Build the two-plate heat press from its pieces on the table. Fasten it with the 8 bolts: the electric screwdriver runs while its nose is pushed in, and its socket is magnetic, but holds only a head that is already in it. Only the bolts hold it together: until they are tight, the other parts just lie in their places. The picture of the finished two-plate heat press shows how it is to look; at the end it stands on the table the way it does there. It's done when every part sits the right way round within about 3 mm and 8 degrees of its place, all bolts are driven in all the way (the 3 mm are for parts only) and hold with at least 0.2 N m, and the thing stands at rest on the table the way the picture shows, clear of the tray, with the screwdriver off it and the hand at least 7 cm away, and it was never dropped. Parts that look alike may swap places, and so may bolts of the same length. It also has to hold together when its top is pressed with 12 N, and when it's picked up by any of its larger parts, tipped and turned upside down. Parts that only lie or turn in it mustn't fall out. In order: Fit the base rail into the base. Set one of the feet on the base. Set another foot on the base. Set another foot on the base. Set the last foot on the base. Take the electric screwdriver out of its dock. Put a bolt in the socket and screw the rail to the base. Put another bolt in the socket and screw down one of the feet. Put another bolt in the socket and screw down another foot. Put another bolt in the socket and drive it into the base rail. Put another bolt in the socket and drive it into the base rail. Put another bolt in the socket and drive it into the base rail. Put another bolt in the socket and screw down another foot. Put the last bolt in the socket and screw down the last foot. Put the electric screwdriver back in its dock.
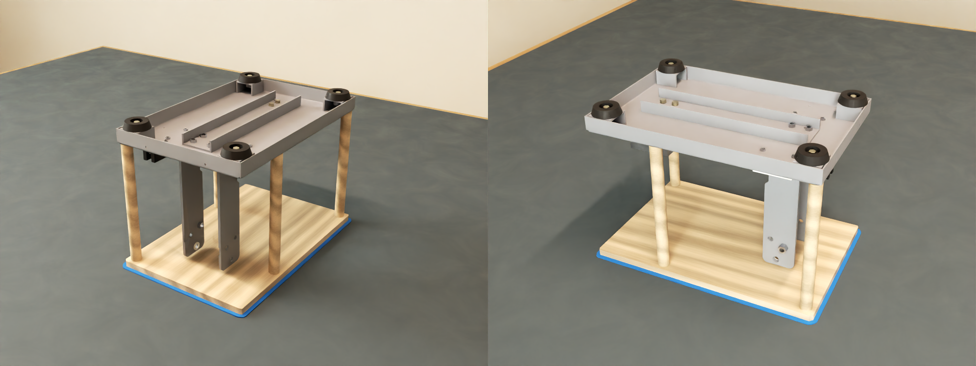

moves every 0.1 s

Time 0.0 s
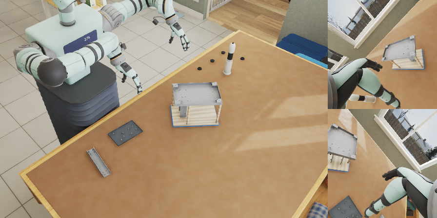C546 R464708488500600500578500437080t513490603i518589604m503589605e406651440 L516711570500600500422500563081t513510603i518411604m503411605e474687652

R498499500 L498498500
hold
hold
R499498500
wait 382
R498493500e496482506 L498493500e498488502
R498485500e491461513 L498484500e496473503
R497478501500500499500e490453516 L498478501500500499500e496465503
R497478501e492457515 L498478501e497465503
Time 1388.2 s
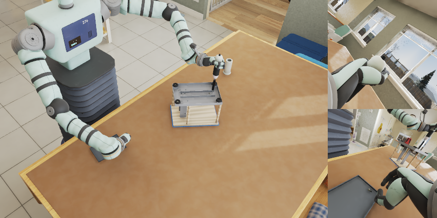C546 R451774461480592534569488571003t514528590i515551592m505536563e386722467 L562699506518489402402504482000t531445586i517471561m505472560e505685609

hold
hold
hold
hold
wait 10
Li501491480
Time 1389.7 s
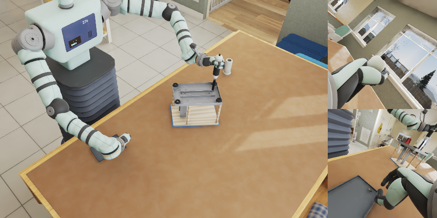C546 R451774461480592534569488571003t514528590i515551592m505536563e386722467 L562699506518489402402504482000t531445586i517471561m505472560e505685609

hold
hold
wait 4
Lm499489487
hold
hold
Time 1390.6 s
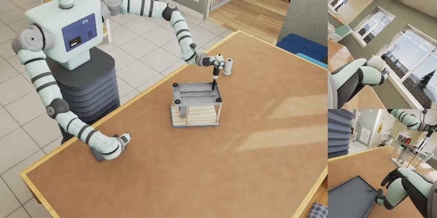C546 R451774461480592534569488571003t514528590i515551592m505536563e386722467 L562699506518489402402504482000t531445586i516471561m504472560e505685609

Lm500489487
hold
hold
hold
Lm501489487
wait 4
Li502491480
hold
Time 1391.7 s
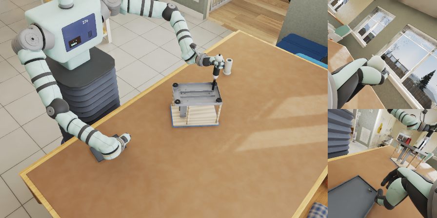C546 R451774461480592534569488571003t514528590i515551592m505536563e386722467 L562699506518489402402504482000t531445586i516471561m505472560e505685609

hold
hold
hold
Lm500489487
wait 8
Li501491480
hold
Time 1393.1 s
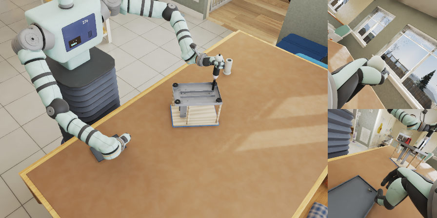C546 R451774461480592534569488571003t514528590i515551592m505536563e386722467 L562699506518489402402504482000t531445586i517471561m505472560e505685609

hold
hold
hold
hold
hold
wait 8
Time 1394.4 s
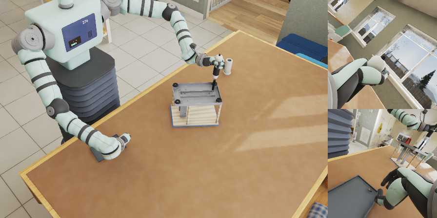C546 R451774461480592534569488571003t514528590i515551592m505536563e386722467 L562699506518489402402504482000t531445586i516471561m505472560e505685609

hold
hold
hold
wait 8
Lm499489487
hold
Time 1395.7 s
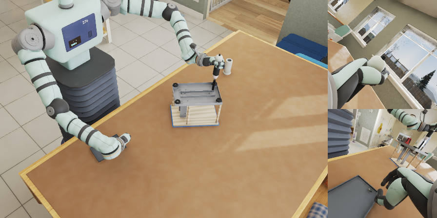C546 R451774461480592534569488571003t514528590i515551592m505536563e386722467 L562699506518489402402504482000t531445586i516471561m505472560e505685609

Li502491480
Lm500489487
hold
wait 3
Lm501489487
hold
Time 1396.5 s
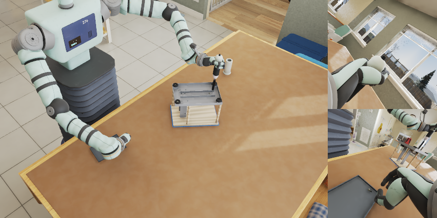C546 R451774461480592534569488571003t514528590i515551592m505536563e386722467 L562699506518489402402504482000t531445586i517471561m504472560e505685609

hold
hold
hold
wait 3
Li501491480
hold
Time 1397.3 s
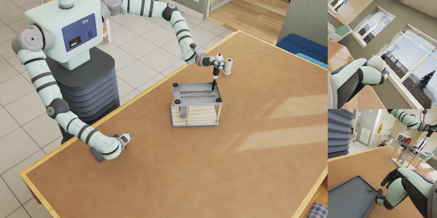C546 R451774461480592534569488571003t514528590i515551592m505536563e386722467 L562699506518489402402504482000t531445586i516471561m505472560e505685609

hold
Lm500489487
hold
hold
hold
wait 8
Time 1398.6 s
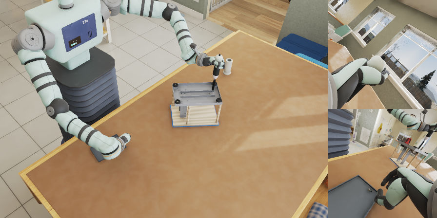C546 R451774461480592534569488571003t514528590i515551592m505536563e386722467 L562699506518489402402504482000t531445586i516471561m505472560e505685609

hold
hold
hold
hold
hold
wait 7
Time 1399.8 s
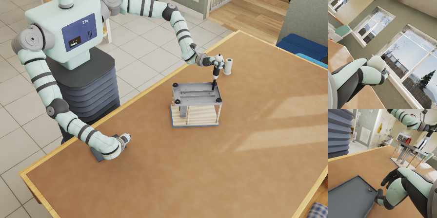C546 R451774461480592534569488571003t514528590i515551592m505536563e386722467 L562699506518489402402504482000t531445586i516471561m505472560e505685609

hold
hold
hold
Li502491480
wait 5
Lm499489487
hold
hold
hold
